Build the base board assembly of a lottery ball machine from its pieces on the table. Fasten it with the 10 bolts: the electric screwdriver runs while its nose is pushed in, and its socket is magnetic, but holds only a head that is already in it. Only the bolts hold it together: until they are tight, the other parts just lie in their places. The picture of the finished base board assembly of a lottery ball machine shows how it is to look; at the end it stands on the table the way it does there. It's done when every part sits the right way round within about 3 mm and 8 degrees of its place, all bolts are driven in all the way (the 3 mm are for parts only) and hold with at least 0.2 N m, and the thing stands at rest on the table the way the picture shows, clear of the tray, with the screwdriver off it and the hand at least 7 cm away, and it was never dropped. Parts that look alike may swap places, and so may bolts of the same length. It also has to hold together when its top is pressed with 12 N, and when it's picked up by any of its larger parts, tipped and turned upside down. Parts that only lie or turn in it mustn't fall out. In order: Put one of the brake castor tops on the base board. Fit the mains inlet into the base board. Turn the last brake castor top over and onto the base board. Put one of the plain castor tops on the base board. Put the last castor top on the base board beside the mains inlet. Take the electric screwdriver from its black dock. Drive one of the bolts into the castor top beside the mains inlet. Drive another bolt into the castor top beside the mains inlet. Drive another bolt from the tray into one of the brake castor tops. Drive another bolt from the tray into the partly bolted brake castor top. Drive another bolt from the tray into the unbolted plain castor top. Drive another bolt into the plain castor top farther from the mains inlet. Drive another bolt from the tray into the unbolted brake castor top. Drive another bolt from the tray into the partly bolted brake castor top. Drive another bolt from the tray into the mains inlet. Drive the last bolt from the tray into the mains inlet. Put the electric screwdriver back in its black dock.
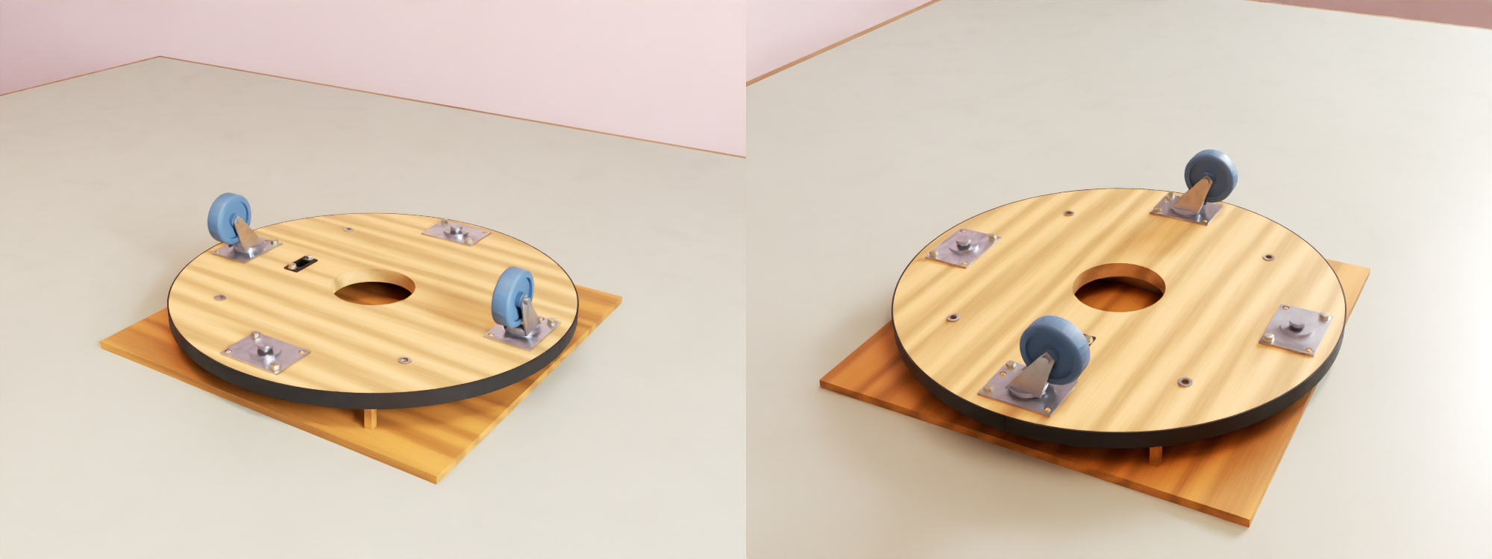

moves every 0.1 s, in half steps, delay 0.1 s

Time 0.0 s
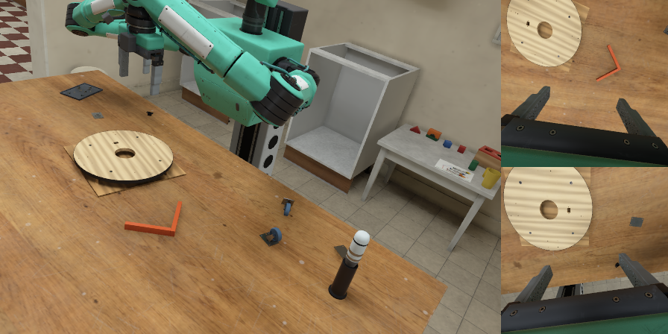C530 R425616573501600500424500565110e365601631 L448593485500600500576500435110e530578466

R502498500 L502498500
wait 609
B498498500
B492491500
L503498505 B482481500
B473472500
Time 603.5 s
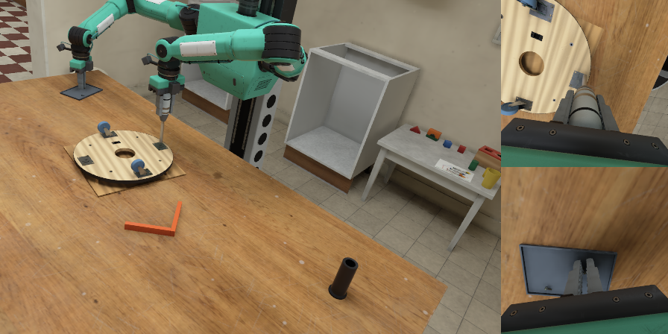C530 R352683662500600500508500600008e378602747 L454647561499600501565500576035e532561518

hold
hold
hold
L502506500
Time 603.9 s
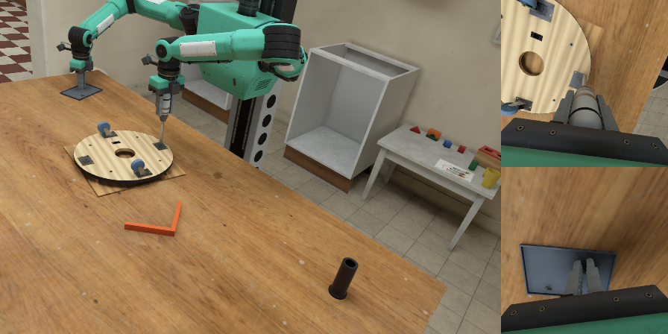C530 R352683662500600500508500600008e378602747 L454647561499600501565500576035e532561518

hold
hold
hold
L502506500
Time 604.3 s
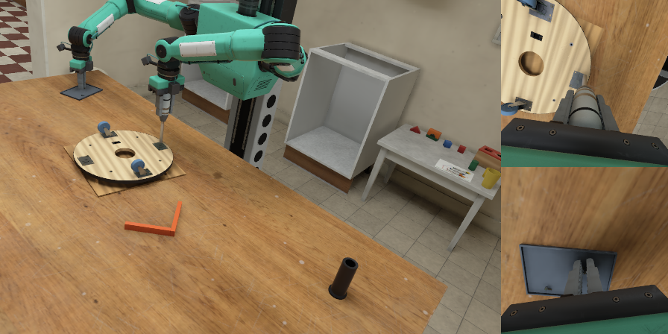C530 R352683662500600500508500600008e378602747 L454647561499600501565500576035e532561518

hold
hold
hold
hold
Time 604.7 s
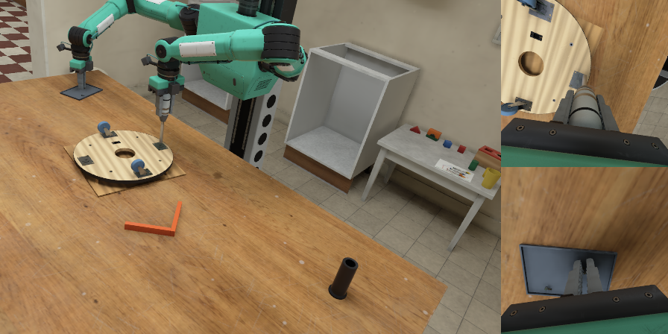C530 R351683662500600500508500600008e378602747 L454647561499600501565500576035e532561518

hold
hold
L504506501
hold
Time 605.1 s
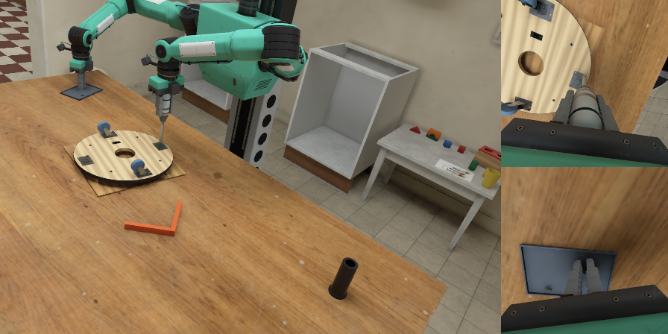C530 R351683662500600500508500600008e378602747 L454647561499600501565500576035e532561518

L502506500
hold
hold
hold
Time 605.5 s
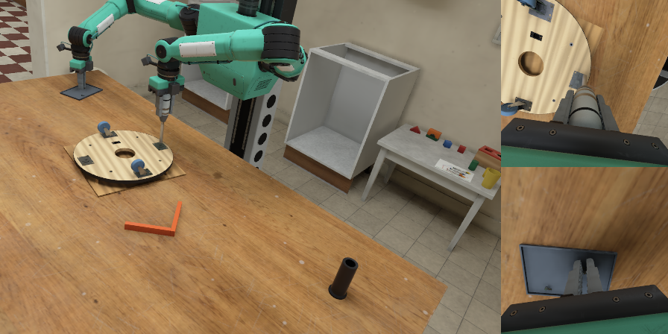C530 R351683662500600500508500600008e378602747 L454647561499600501565500576035e532562518

hold
hold
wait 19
R503500497
R503498495
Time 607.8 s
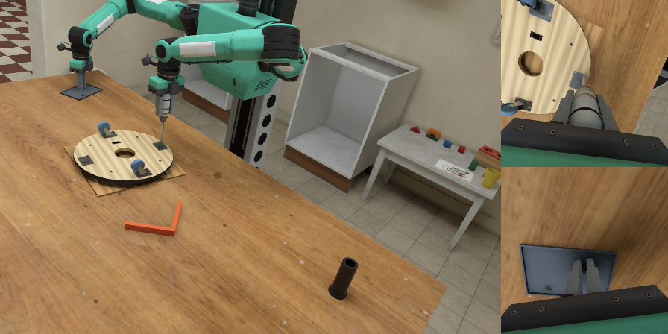C530 R351683662500600500508500600008e378602747 L454647561499600501565500576035e532562518

R503500495
R502502498
hold
hold
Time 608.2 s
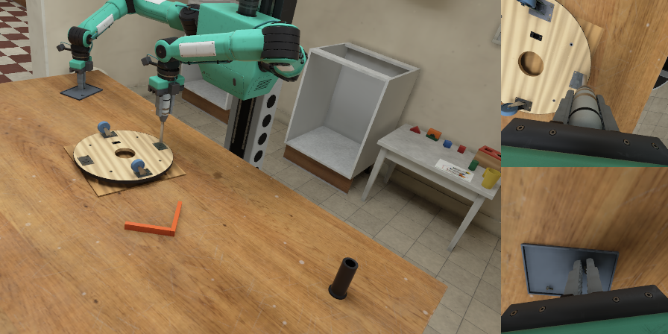C530 R352683661500600500508500600008e378603747 L454647561499600501565500576035e532562518

hold
hold
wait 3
R502502500500500500492
hold
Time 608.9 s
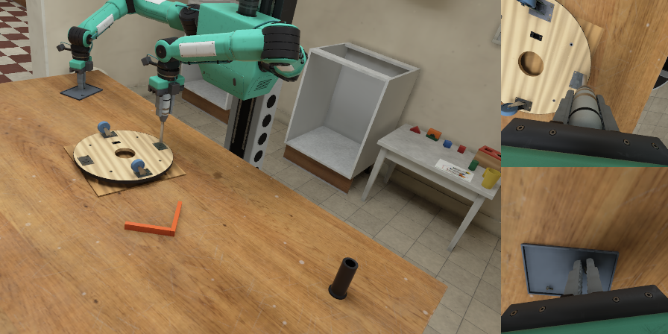C530 R351683661500600500508500600002e378603747 L454647561499600501565500576035e532562518

hold
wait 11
R502500498 L502504500
R502488498 L502494500
R505472495 L502480500502498502500e505488503
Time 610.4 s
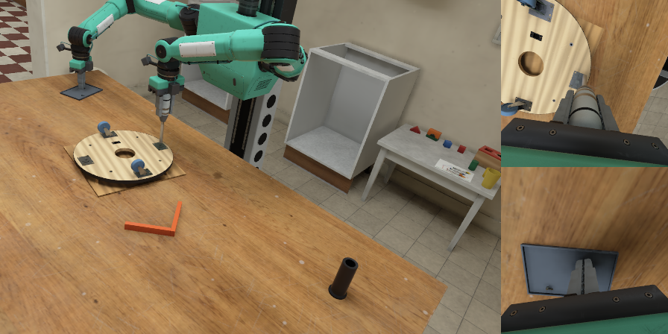C530 R351683661500600500508500600002e378603747 L454647561499600501565500576035e532561518

R522458482498502498500 L501464504505492507500
R542454464495506495500 L496444509512484513500
R561460444492510490500 L488442518522468519500
R572468430489514485500 L478448524531456525500
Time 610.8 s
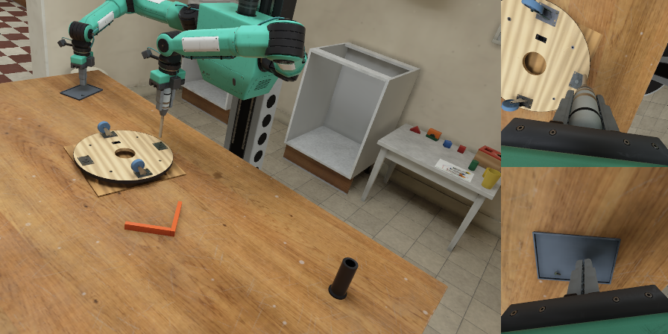C530 R356676657502600498510502599002e378602747 L453640562495600505560499580035e536559518

R578474423488518481500e477512462 L471458533537450528500
R582478421486520479500 L465466538542450525500
R583482420485520476500 L467482540539458521500
R581486417485522474500 L470500535534468515500
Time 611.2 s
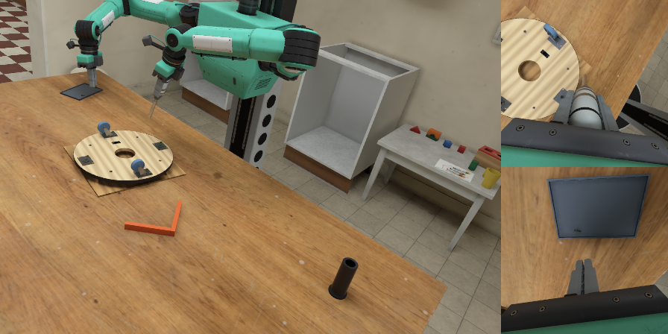C530 R372670641514598488524508597002e373605739 L447631568471592525530484594035e545562515

R579486417485522472500e477520452 L478508526520480510500e497520497
R581488419486522470500 L488514516509492504500
R581488419486522470500 L496508507503498503500
R580488421488522471500
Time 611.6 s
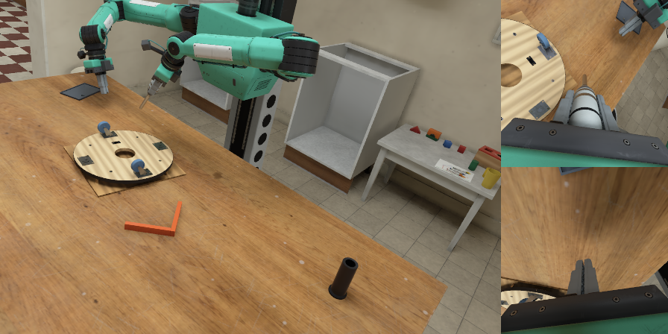C530 R389667622531592475541511590002e369610729 L441633574460585534516470594035e545566514

R580490421490520471500
R580492421490518471500e486530440
R578490421491516474500 L502498500
R578488425493514476500
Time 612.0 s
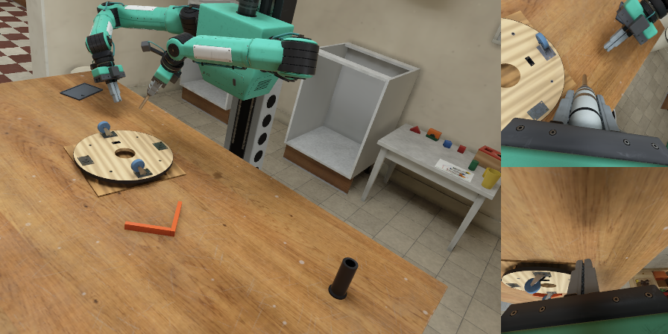C530 R406665605545581462557507582002e366616717 L441633574459585534516470594035e545567514

R570490433494512480500
R556494447495508487500
R540502464498506491500
R525510479499502496500
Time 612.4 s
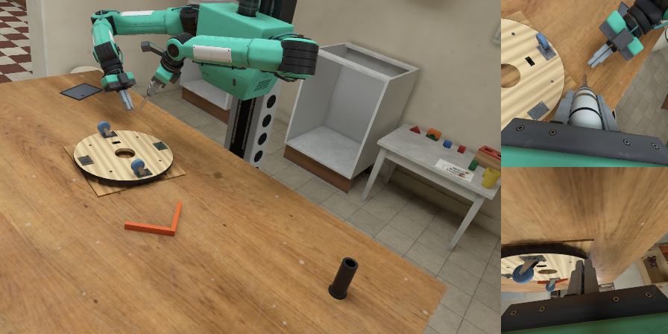C530 R421663590553572455564501577002e364623704 L441633574459585534516470594035e545567514

R512508490
hold
hold
hold
hold
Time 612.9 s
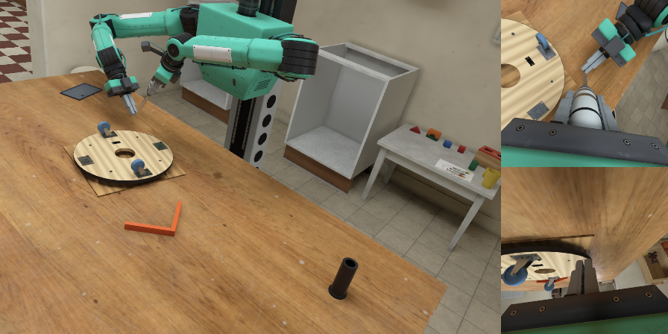C530 R424665587554571454565500576002e364625700 L441633574459585534516470594035e545567514

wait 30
L500502502
L493508505502500500500
L489514506
L487518505502500502500
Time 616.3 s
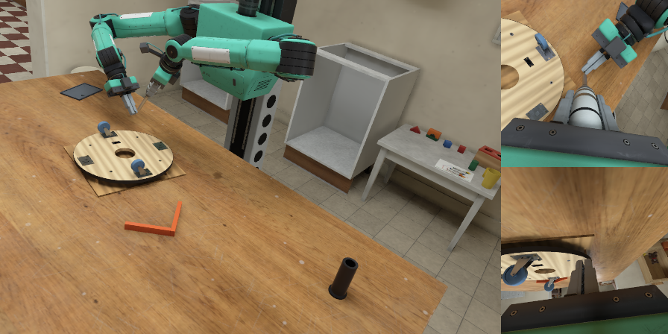C530 R424665587554571454565500576002e364625700 L440635575459584535516469594035e543567514

L491516504502500502500
L495510503
L497504503
R502496502 L499498506
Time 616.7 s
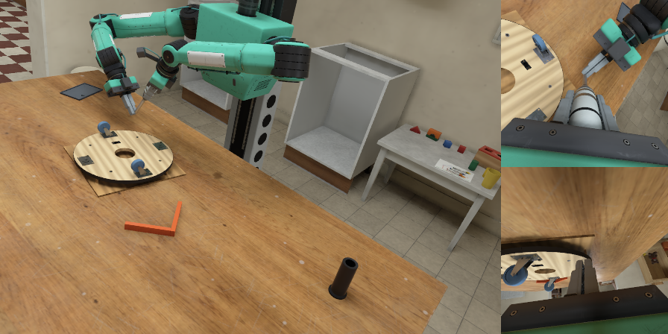C530 R424665587554571455565500576002e364625700 L438638575459584536517468593035e540569514

hold
L500500500
R504496499 L502502498
L506502501
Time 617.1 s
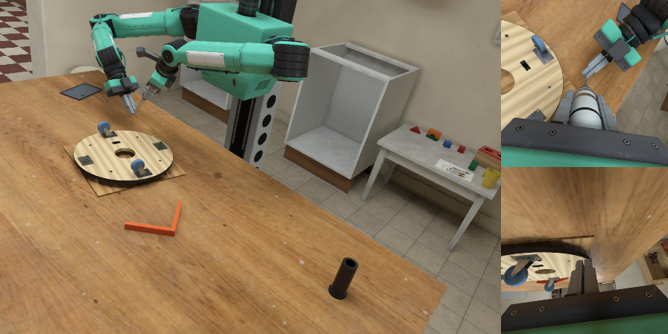C530 R424665587554571455565500576002e364625700 L437638575459584536517468593035e540569514

L505500505500500500500
L499498504
hold
L500500500e496500501
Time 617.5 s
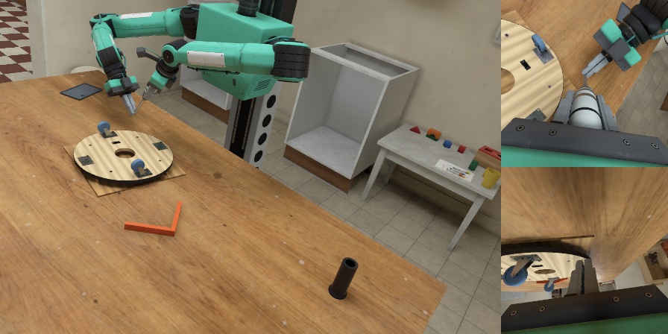C530 R424665587554571455565499576002e364625700 L437638576459584536517468593035e540570514

L502502498494514507500
L502504502482540519500
L499504504470560526500
L500502502467566528500
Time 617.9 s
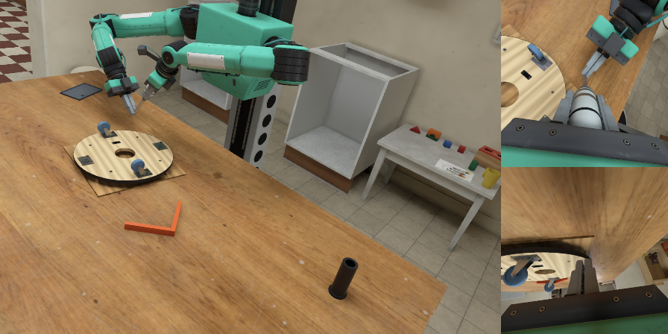C530 R424665587554571455565499576002e364625700 L437639575458583536537479590035e540571513

L498500502467568528500e495524495
L500500500467568530500
L500500500467568530500
L500502500467570530500
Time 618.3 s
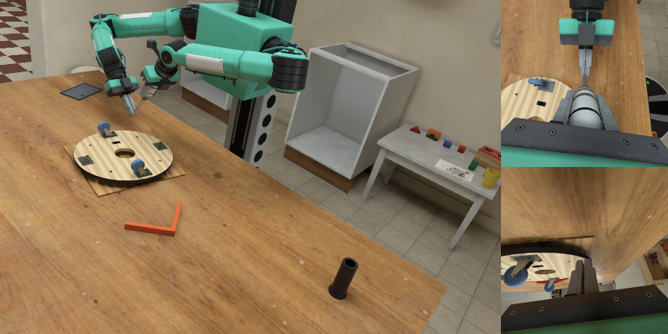C530 R424665587554571455565500576002e364625700 L437638575459583537578511561035e540576512

L500502502475550521500
L502500502495510505500e494500501
L502500502508486493500
L502500502505488495500
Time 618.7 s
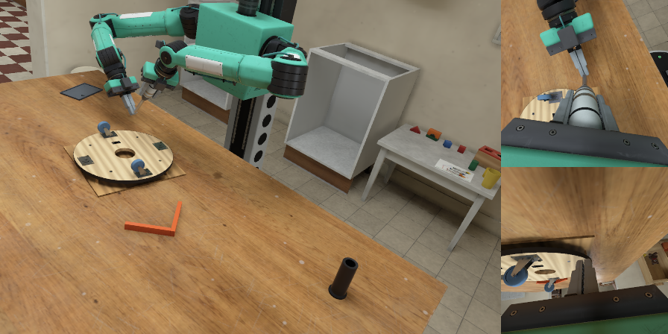C530 R424665587554571455565500576001e364625700 L437638575459583537588526540035e541579511

hold
hold
hold
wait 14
L502500502498504502500
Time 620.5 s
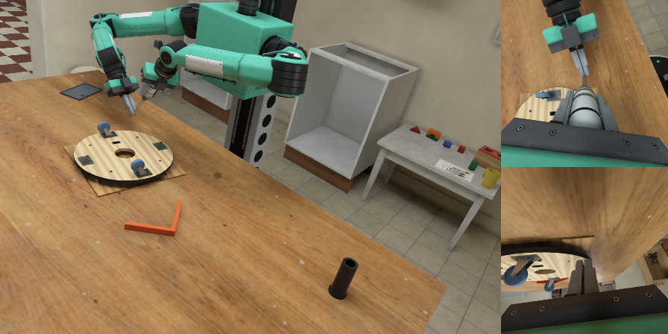C530 R424665587554571455565500576002e364625700 L437638575459583537587524543035e541579511

L503496503492516507500
L505494503488522510500
L503496505492514507500
L501500506
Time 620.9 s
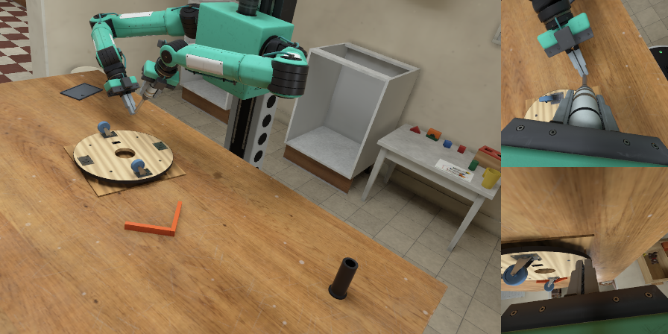C530 R424665587554571455565500576002e364625700 L437638575459584537590530532035e541579511

L502502502500502500500
L502502498
L500500498
L498498500
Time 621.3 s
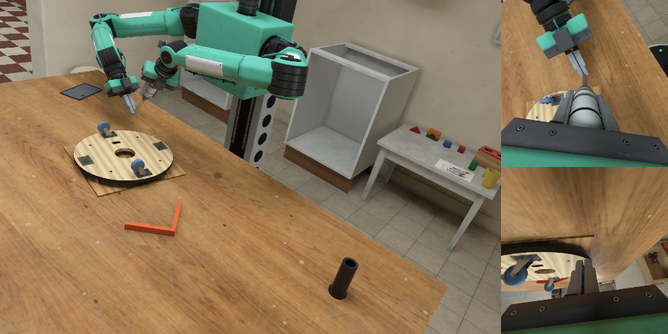C530 R424665587554571455565500576002e364625700 L437638575459583538590530531035e541580511

L501498504
L505498505
L506500501
L504502499505492497500
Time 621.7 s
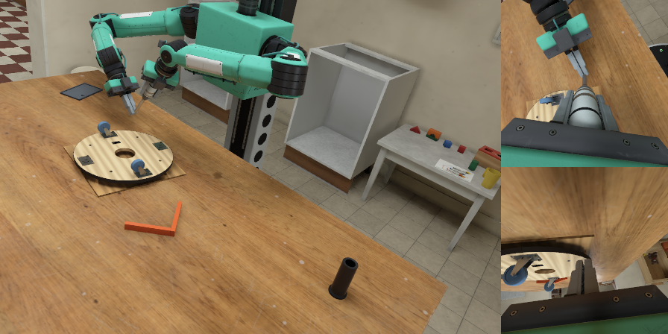C530 R424665587554571455565500576002e364625700 L437638575459583537590531531035e540580511

L502502500516466485500
L503502505526442475500e492480507
L503500505531434472500
L503498503533434470500
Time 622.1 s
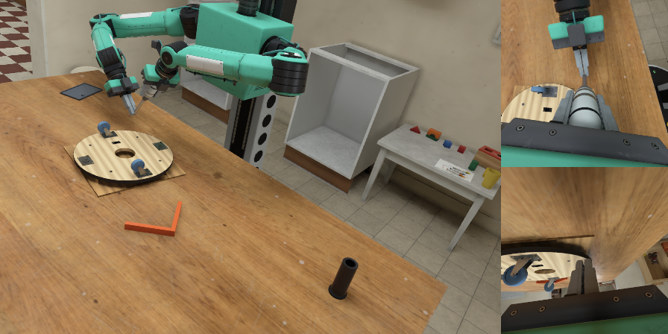C530 R424665587554571455565499576001e364625700 L437639575458583537579513560035e541578511

L504498501533434470500e494476507
L503498503533432470500
L503498505531432470500
R502496500498502500500 L503498505526446475500
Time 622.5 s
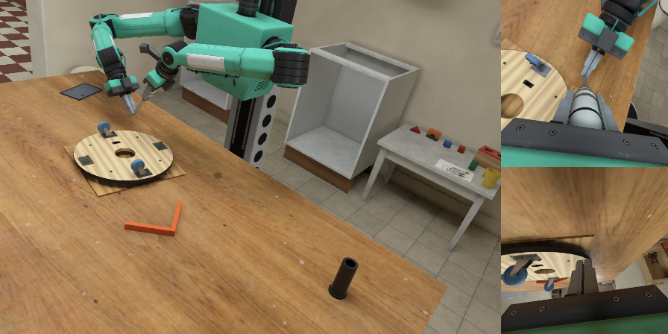C530 R424665587554571455565499576001e364625700 L437639575458583537539480590035e541573513

L502498502508484491500
L502500500493514505500
hold
L502500500498506502500
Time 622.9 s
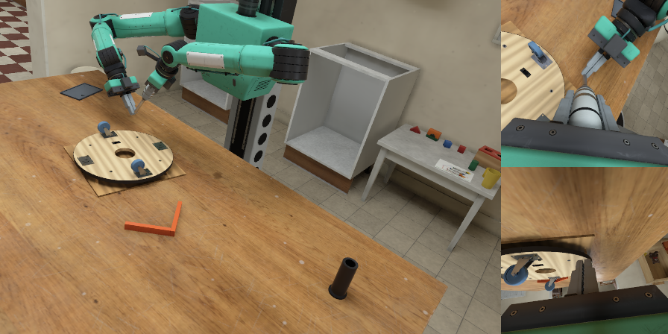C530 R424665587554570454565500576001e364625701 L437639576459584536529474592035e540571513

hold
hold
hold
hold
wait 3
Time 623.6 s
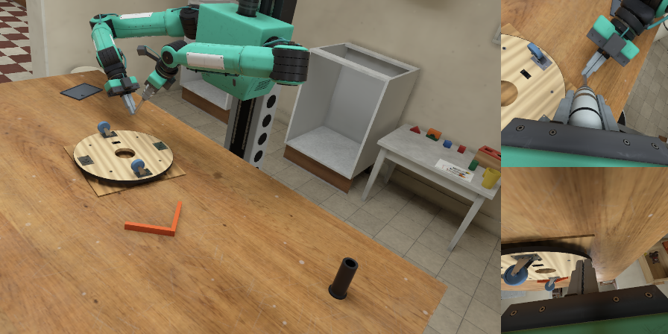C530 R424665587554570454565500576001e364625700 L437639576459584536530475592035e540572513

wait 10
L503498503500500500500
hold
hold
L502500500
hold
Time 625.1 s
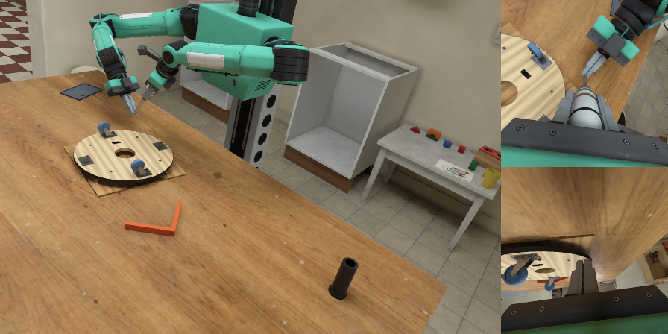C530 R424665587554570454565500576001e364625701 L437639576458583536530475592035e540571513

hold
hold
L502498502
hold
hold
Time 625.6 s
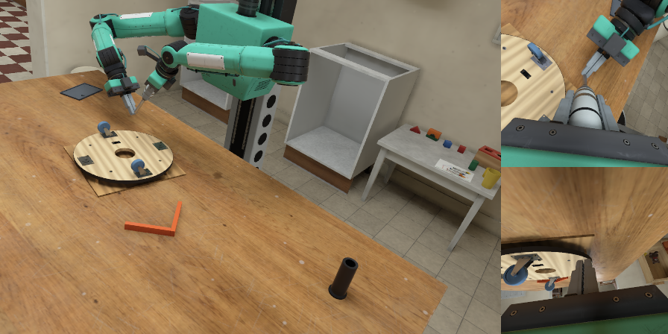C530 R424665587554570454565500576001e364625700 L437639576459583536530475592035e540572513

hold
hold
hold
hold
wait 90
